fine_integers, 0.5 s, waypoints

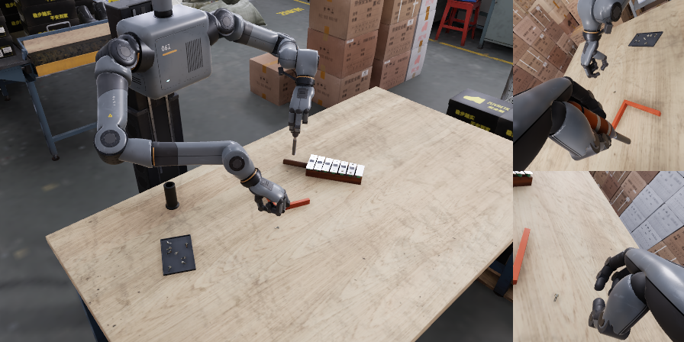R 625 -119 108, 0 0 -100, 87 50 0, 3, tips 17 33 108, 25 60 109, 6 44 75, -13 40 66. L 503 150 244, 0 0 -100, -50 87 0, 21, tips 16 -27 123, 25 -65 124, 6 -65 125, -14 -43 56. Base. Camera 1245 -891 991, -53 60 -59, 75 66 -1
62514,-11898,10789,15685,27159,-3,253,1711,3301,10759,2515,6018,10897,560,4389,7506,-1312,4040,6646,50307,15043,24417,8098,-30328,-12,2134,1594,-2714,12338,2517,-6505,12390,560,-6491,12468,-1353,-4255,5645,0,0,0

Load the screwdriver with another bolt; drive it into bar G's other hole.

62495,-11899,10807,15681,27158,-2,260,1710,3304,10751,2487,6027,10892,560,4391,7517,-1336,4069,6592,50286,15035,24507,8099,-30333,-12,643,2095,-5814,11138,2518,-5110,11984,560,-4797,11678,-1339,-4230,5677,-2,0,2
